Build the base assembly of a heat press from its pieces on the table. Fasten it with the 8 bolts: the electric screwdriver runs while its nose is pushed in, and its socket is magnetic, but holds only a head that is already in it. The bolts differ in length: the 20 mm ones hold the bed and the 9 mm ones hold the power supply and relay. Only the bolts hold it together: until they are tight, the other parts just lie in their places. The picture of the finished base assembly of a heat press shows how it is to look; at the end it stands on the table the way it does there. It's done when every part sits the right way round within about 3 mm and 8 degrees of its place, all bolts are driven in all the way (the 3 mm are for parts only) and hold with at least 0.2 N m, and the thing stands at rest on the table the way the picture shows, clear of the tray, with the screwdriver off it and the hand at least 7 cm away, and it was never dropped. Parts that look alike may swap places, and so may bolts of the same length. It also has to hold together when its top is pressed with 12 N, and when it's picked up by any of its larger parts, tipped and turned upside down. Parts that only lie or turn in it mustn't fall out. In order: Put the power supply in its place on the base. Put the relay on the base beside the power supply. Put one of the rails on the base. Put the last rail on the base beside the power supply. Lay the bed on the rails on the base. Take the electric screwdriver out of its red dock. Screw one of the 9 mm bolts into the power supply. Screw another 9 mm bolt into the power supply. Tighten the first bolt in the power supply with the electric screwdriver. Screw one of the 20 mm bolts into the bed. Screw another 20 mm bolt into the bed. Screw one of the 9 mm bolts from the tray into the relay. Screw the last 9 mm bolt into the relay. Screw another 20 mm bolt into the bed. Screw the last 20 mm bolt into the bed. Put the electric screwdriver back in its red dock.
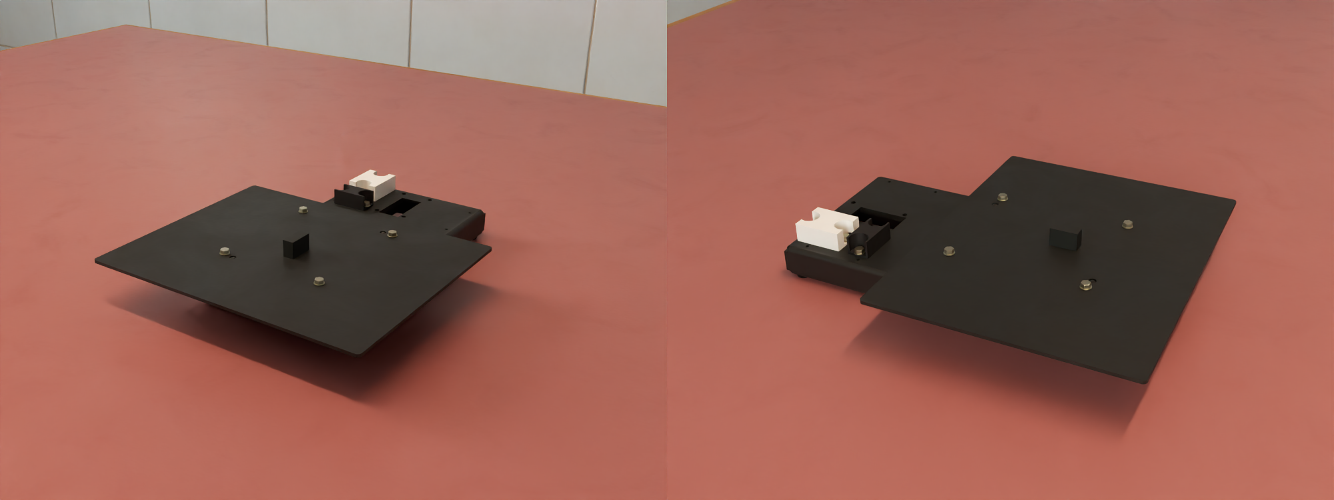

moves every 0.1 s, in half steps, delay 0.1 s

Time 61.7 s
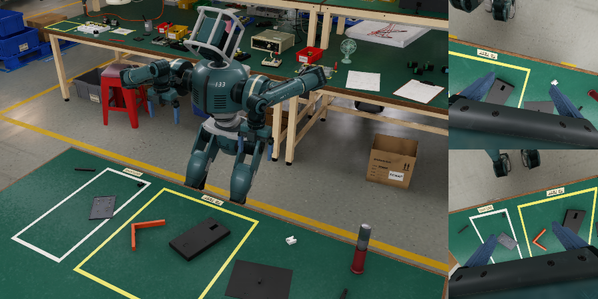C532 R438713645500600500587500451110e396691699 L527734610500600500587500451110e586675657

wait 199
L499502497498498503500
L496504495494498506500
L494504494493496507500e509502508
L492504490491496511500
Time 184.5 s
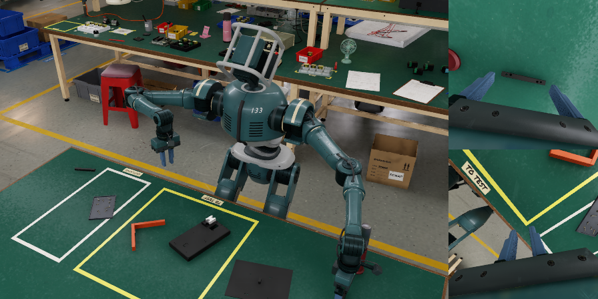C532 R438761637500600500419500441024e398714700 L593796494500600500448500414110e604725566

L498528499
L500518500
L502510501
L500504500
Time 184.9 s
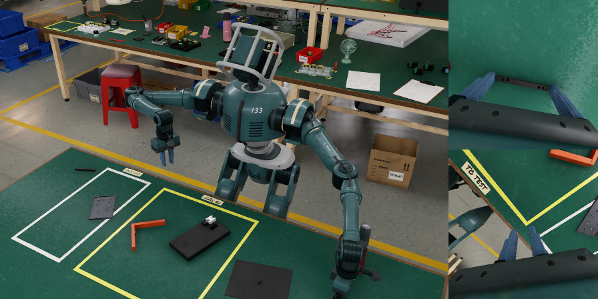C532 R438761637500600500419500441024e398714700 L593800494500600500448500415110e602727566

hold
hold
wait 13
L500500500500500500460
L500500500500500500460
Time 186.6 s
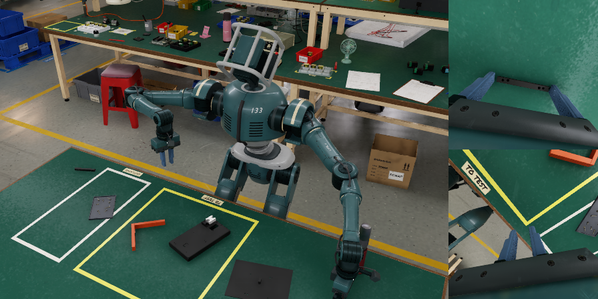C532 R438761637500600500419500441024e398714700 L593801494500600500448500415109e602727566

L500500500500500500460
L500500500500500500460
L500500500500500500490
L500500500500500500490
L500498500500500500490
L500496500
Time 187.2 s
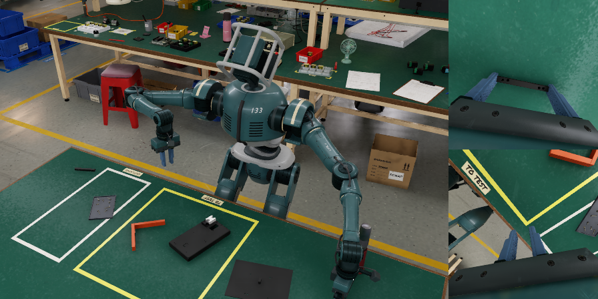C532 R438761637500600500419500441024e398714700 L593800494500600500448500415098e602727566

L501488498
L500478500
L500470500
L502466501
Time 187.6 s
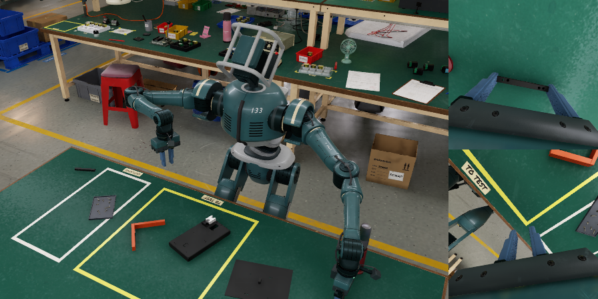C532 R438761637500600500419500441024e398714700 L593796494500600500448500415098e604725566

L500466500
L500470500
L500478500
L500488500
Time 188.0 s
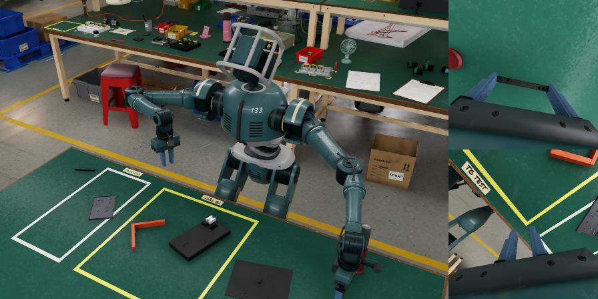C532 R438761637500600500419500441024e398714700 L593790494500600500448500415098e606722567

L498494499
hold
hold
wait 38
R502500497498502499500 L497498505502500501500e504492501
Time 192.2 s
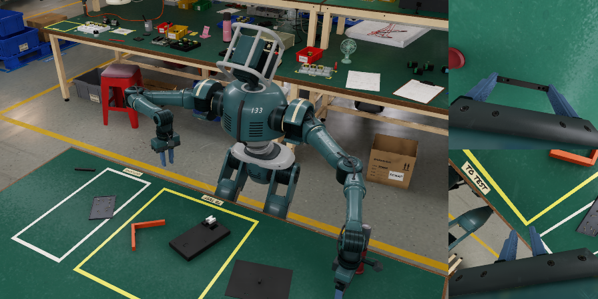C532 R438761637500600500419500441024e398714700 L593790493500600500448500415098e605722567

R507498493497506493500e500500500 L488496511502500504500
R517494485496512488500 L475488524505500510500
R529492474492522480500 L455482540510500518500
R540494464488530471500 L438480555514498523500
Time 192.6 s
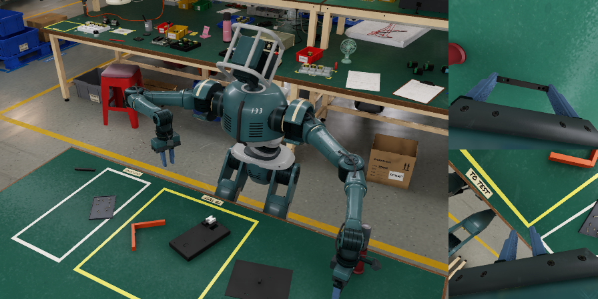C532 R440760635506600498416504446024e398714699 L589788497495600502448499415098e609719568

R550490456488536463500 L423474567516498527500
R555490452489540459500 L416470574519500529500
R556490451490542457500 L414472577520500532500
R553494451492540454500 L412474579520500532500
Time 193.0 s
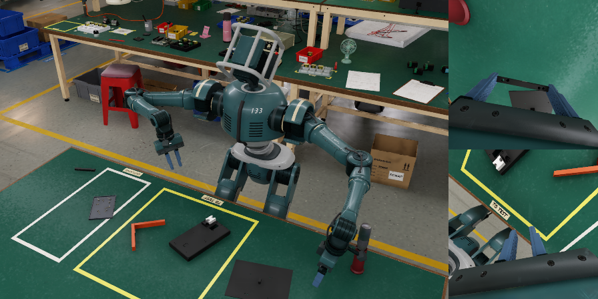C532 R451759625530594485408525470024e398716699 L572782511476596513449499414098e617719572

R553494451495538453500 L414476577520500532500
R553496451497536453500 L415476576520498532500
R553496451498534451500 L414476577520498532500
R551498452501532451500e502520489 L414476577520500532500
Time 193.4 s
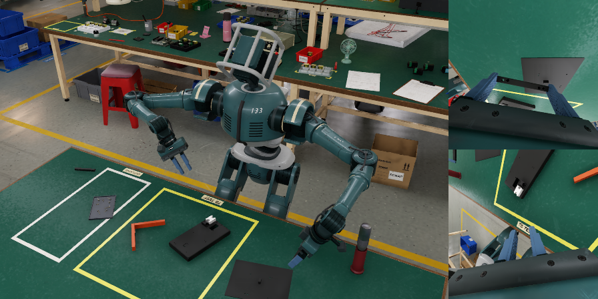C532 R463758615554579471416554493024e398721697 L554777527455586525450499413098e621720575

R550500454505528448500 L415478576520500532500
R550502454505526448500 L416480574518498531500
R551506455507524449500 L415482576517498533500
R549508458508520455500 L415480576519500534500
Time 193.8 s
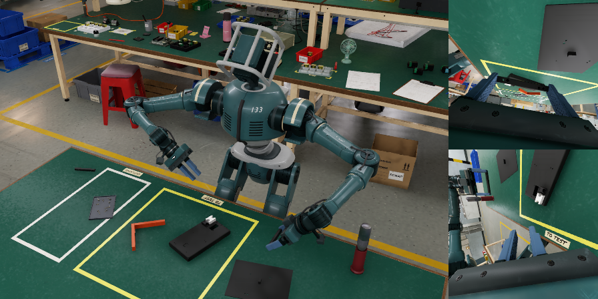C532 R473757605572557461442581511024e399727693 L536773543437570535451499413098e623722577

R545510465506514466500 L415480576520500532500
R539512470503510478500 L416482574520500532500
R529512481500504488500 L416480574520500532500
R519510489501502496500 L417482572520500532500
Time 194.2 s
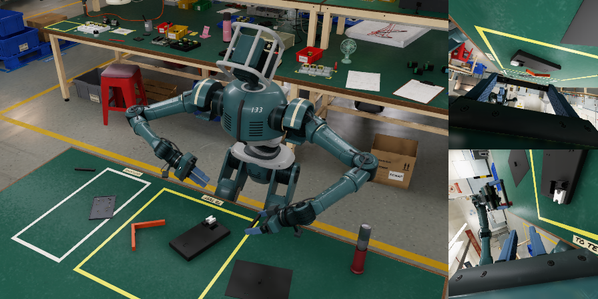C532 R482760598580541456463591519024e401734687 L518769558423548543451499413098e620727576

R509504494 L419484573518498531500
L420484574518498531500
R500500500 L420486574518500531500
L423488569518500531500
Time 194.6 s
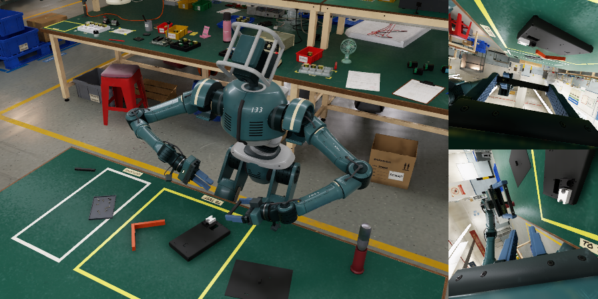C532 R484760597580541455464591520024e401734686 L501765574415524547451500413098e614736575

L431492562516500527500
L444492549513500520500
L461494534509500515500
L477498521506498509500
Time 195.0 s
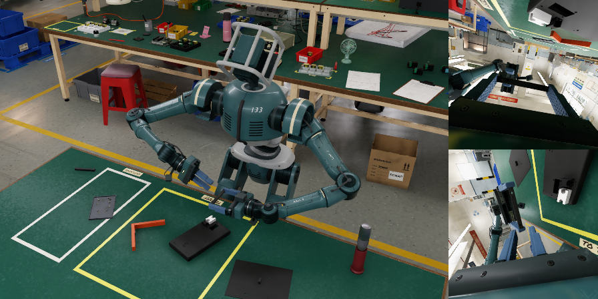C532 R484761597580541455464591520024e401734686 L487764586413503549451500413098e606747575

hold
L498500503
hold
hold
hold
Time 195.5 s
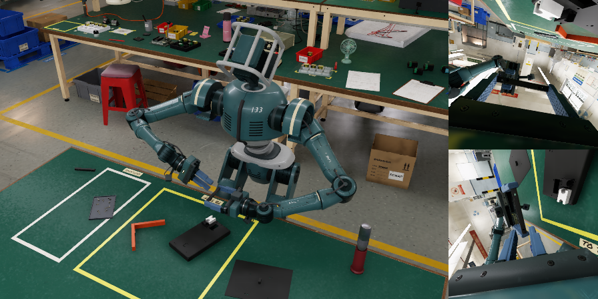C532 R484761597580541455464591520024e401734686 L485764587412500548452501412098e606749576

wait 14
R501500496
R500502493
R497502486
R495502478
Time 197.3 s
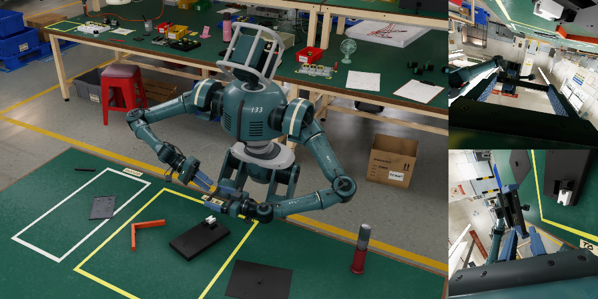C532 R484761596580541455464591520024e401735684 L485764587412500548452501412098e606749576

R497504472501498498500
R498506470
R500508474
R505508477e504500476
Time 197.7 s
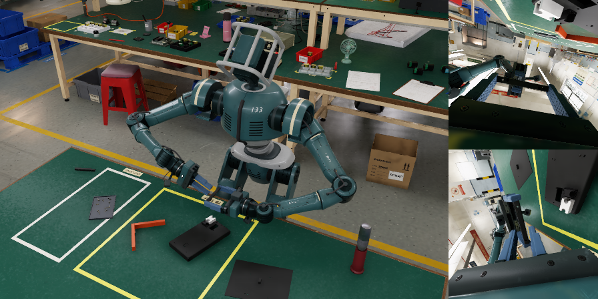C532 R484762590580540456465591520024e403737679 L485764587412500548452501412098e606749576

R511508483
R512506489
R510504492
R508504495
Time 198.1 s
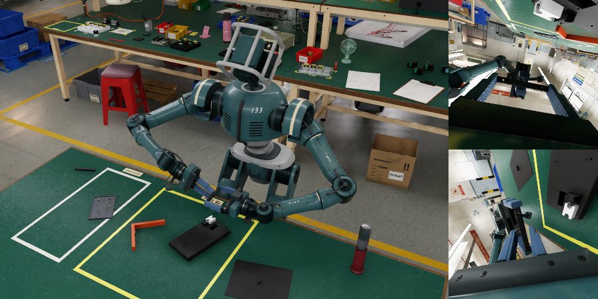C532 R486763587580540456465591520024e403737675 L485763587412500548452501412098e606749576

hold
hold
R500500500
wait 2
R500500500500500500476
hold
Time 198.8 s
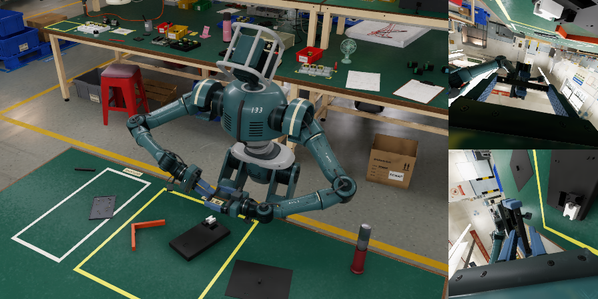C532 R486764587580540456465591520024e403737675 L485764587412500548452501412098e606749576

hold
hold
hold
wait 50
L500500500499500502514
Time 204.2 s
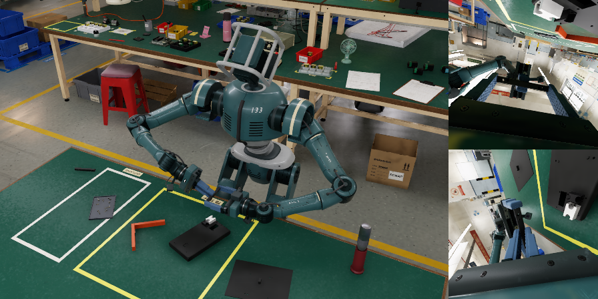C532 R486764587580540456465591520009e403737675 L485764587412500548452501412098e606749576

hold
L500500500
hold
hold
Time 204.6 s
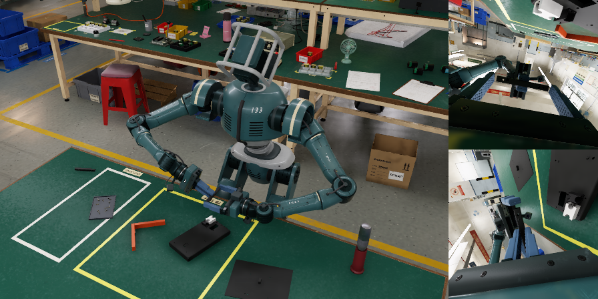C532 R486764587580540456465591520009e403737675 L485763587412500548452500412110e606749576

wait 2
L503500499
R498500499503502499500 L509500494
R494500494509504501500 L520500487
R490504486518508502500 L533500483496500499460
R486508477529514503500 L542496480488502500460
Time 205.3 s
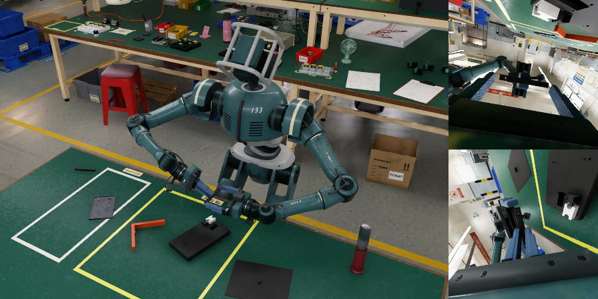C532 R485764585579544457465590527009e403735673 L489763585412500548452499412109e609747576

R479510470540520505500 L545490482477502499460
R474512464549526506500 L544484484463504498461
R470514461553530506500 L541482489450506496500
R470516461552534508500 L539480492442508498500
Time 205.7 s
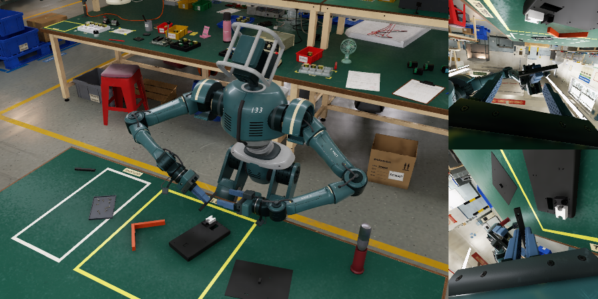C532 R480767578570560461470574560009e404726664 L499761582414514549449478417073e617739577

R469518463549536508500 L538480496437512497500
R469520463548538510500 L537480498438516496500
R469522460546540511500 L537482498439518494500
R469522460544542512500 L538484496441522495500
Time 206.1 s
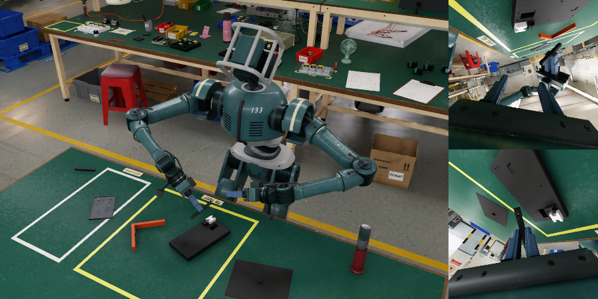C532 R474771570555577469486545588009e409717653 L507757582420539545440447440061e623728578

R468522462542544513500 L539482495441526495500
R468522462541546515500 L539482495444528494500
R469524460537548517500 L539484495445530493500
R469524460534548517500 L541484496446534491500
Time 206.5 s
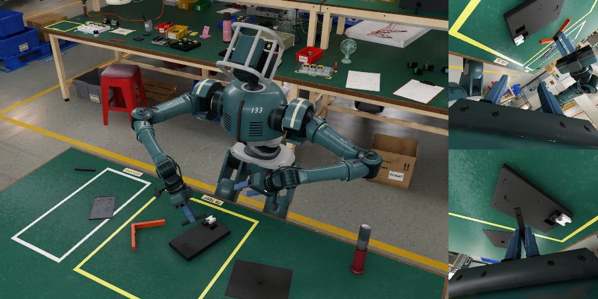C532 R467776562537590479514517597009e418711641 L515753581430560539430432479061e626722579

R468526462531550518500 L541484496447536489500
R468526462529550521500 L540484493448538488500
R469526463526550522500 L540484493452542485500
R468528465523550523500 L542484494455546485500
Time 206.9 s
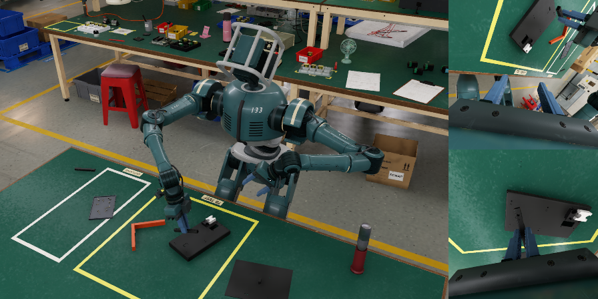C532 R461781554517598489547501588009e431710630 L524750579447579530424440525061e625718579

R470532469519548522500 L542484494458548484500e491480492
R477532473514538519500 L542486494460548484500
R484530480509526515500 L542486494462550482500
R490528489506516509500 L544488495465550480500
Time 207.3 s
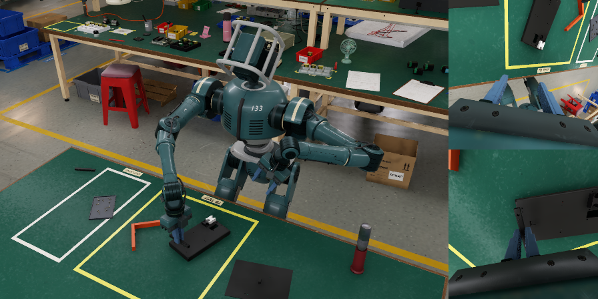C532 R456788548502600498570500571009e446715621 L533747578466592520435462566061e623715577

R494518494502508504500 L542486494468552476500
L542488494470554476500
R498504499 L540488493475552476500
L538490494479546477500
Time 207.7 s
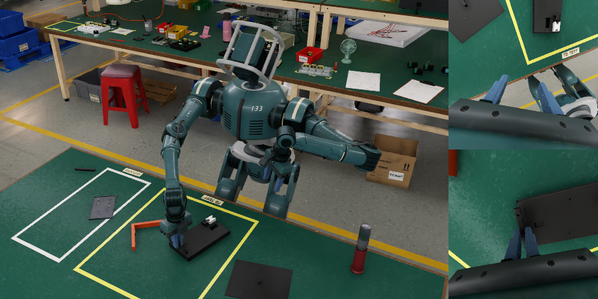C532 R455790547500600499573501569009e449717620 L542744577488599507462488592061e620713574

R500500500 L529494495484536480500
L521496497490526486500e493488496
L513498499495516492500
L506498499498506496500
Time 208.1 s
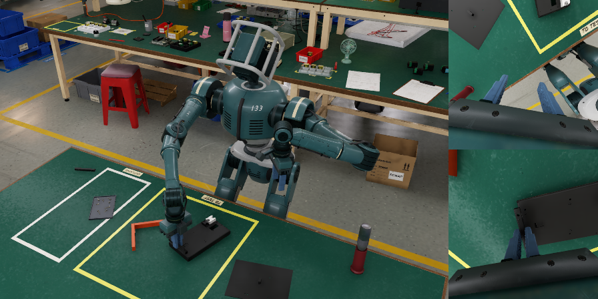C532 R455790547500600499573501569009e449717620 L547743576499600500481500598061e619711573

hold
hold
hold
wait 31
R503502502
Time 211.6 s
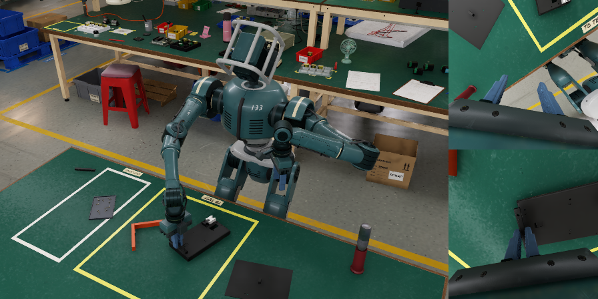C532 R455790547500600499573500569009e449717620 L547743576500600500481500598061e618711573

R506506506
R506508506
R506508506
R507508507
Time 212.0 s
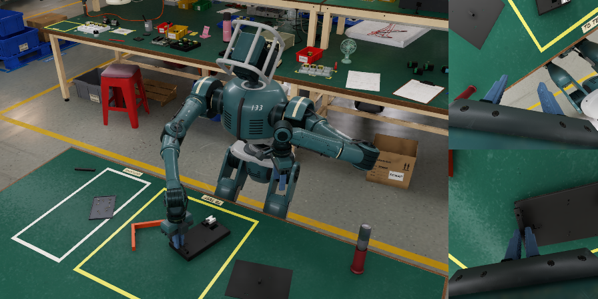C532 R456792548500600499573500569009e448717621 L547743576500600500481500598061e618711573

R506506506
R505506503
R503508502
R502508501
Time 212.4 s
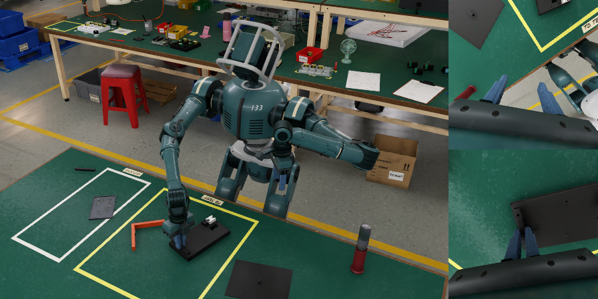C532 R457793549500600499573500569009e447717621 L547743576500600500481500598061e618711573

hold
R500502500
R502504501
hold
R502504501
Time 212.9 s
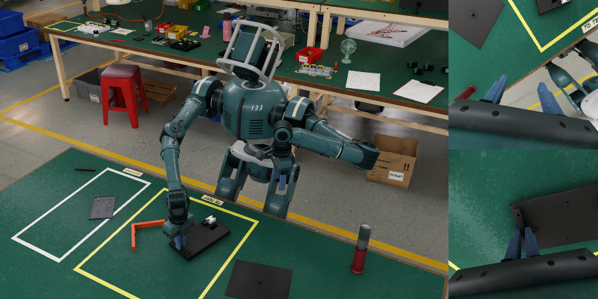C532 R457794549500600499573501569009e447717621 L547743576500600500481500598061e618711573

R500504500
R501506498
hold
R503508499 L500500500
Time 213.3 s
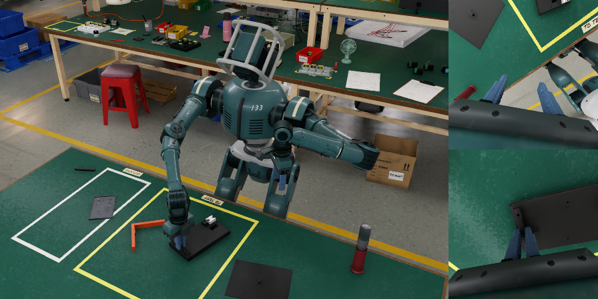C532 R457794549500600499573501569009e448718621 L547743576500600500481500598061e618711573

R500500500500500500500
hold
hold
hold
hold
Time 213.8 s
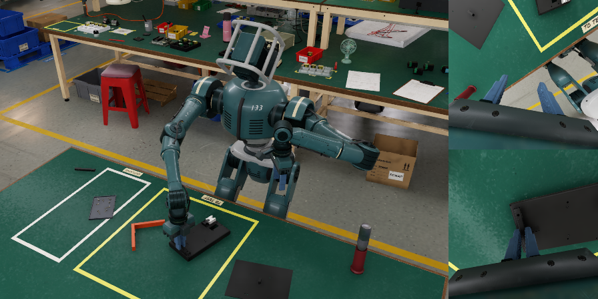C532 R457794549500600499573501569009e448718621 L547743576500600500481500598061e618711573

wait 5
R503502499
R504504498
hold
R503506499
hold
hold
R502506501
hold
R500506500
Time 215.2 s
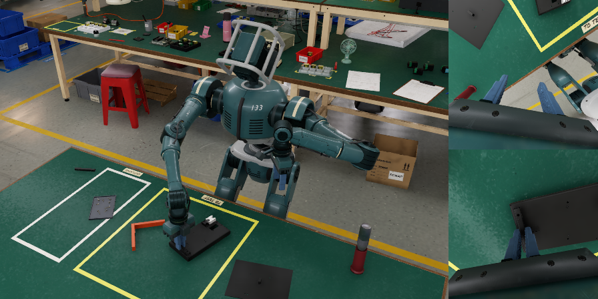C532 R457794549500600499573501569009e448718621 L547743576500600500481500598061e618711573

hold
R501506498
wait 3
R503506499
hold
hold
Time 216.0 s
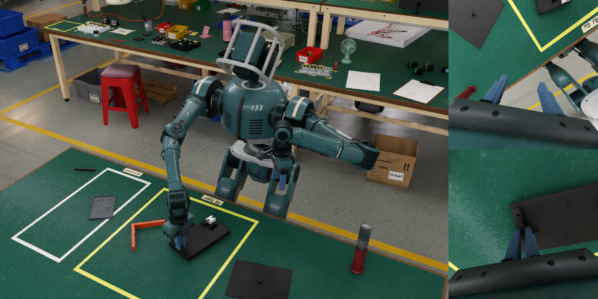C532 R457794549500600499573501569009e448718621 L547742576500600500481500598061e618711573

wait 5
R503508499498500499514
hold
hold
hold
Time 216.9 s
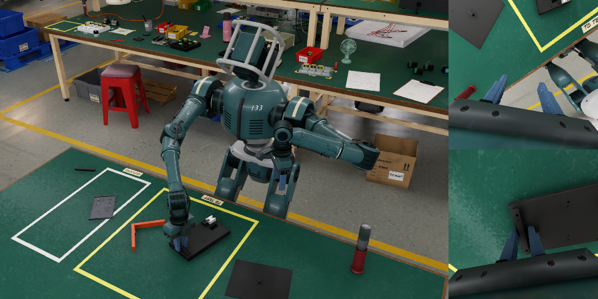C532 R457795549500600499573501569023e448718621 L547743576500600500481500598061e618711573

L500500500
R500496500
R500490500
R500484500
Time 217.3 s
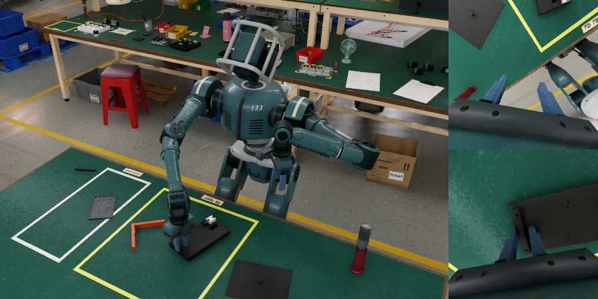C532 R457794549500600499573501569023e447717621 L547743576500600500481500598061e618711573

R500480500
R498476499
R497470501
R499472502
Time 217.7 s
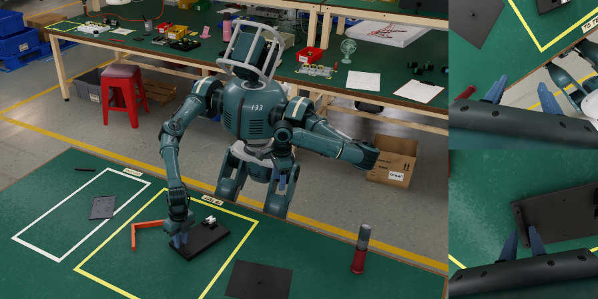C532 R457789549500600499573501569023e446714621 L547743576500600500481500598061e618711573

R500478500
R500486500
R500494500
hold
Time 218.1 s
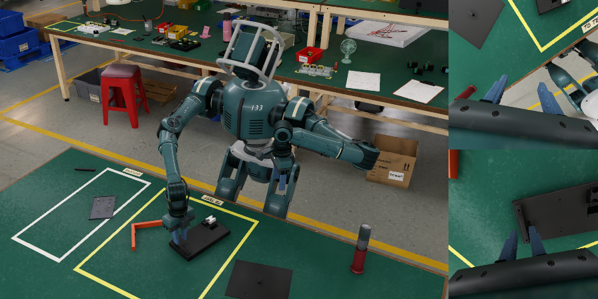C532 R457786549500600499573501569023e445712622 L547743576500600500481500598061e618711573

hold
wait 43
R497498505
R488498514500502500500
R472496527500506500540
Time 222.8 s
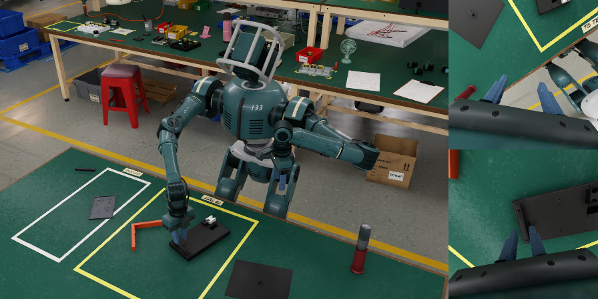C532 R457786550500600499573501569023e443711623 L547743576500600500481500598061e618711573

R460492543500508500540
R446490560500510500540
R435488574503512499540
R429490580501514498540
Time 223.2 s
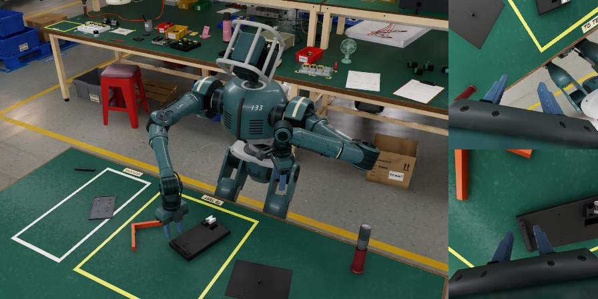C532 R447784560500600498577501564049e428705632 L547743576500600500481500598061e618711573

R426492580501514498540
R424492579500514500540
R427492579502514501538
R428494577503514499500
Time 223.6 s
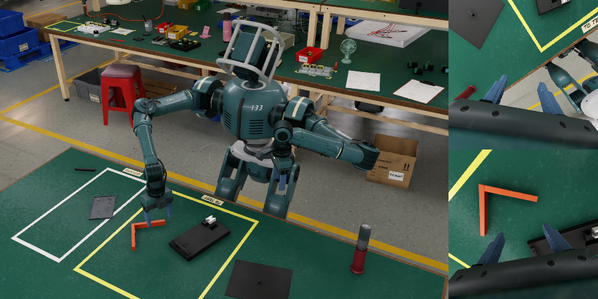C532 R431782577500600498583501556085e413700648 L547743576500600500481500598061e618711573

R428494577503514499500
R427496579500514500500
R424496579500514500500e465488582
R426496580503514499500
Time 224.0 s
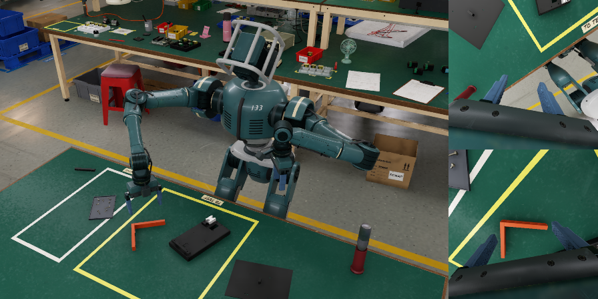C532 R416781593500600499588501547110e404698665 L547743576500600500481500598061e618711573

R427496579502514501500
R429498580500514500500
R429498580500514500500
R427498579502514501500e486522584
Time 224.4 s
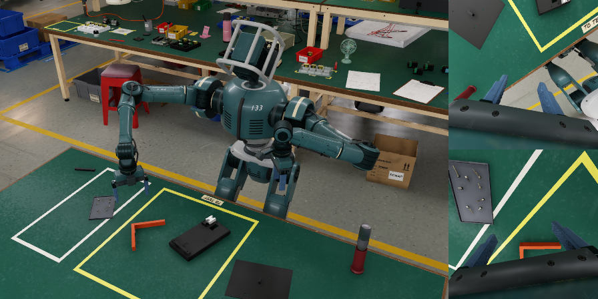C532 R400780610500600499593500537110e399699683 L547743576500600500481500598061e618711573

R426500580502514501500
R426504580500514500500
R427504579500514500500
R425502578502514501500e504522563
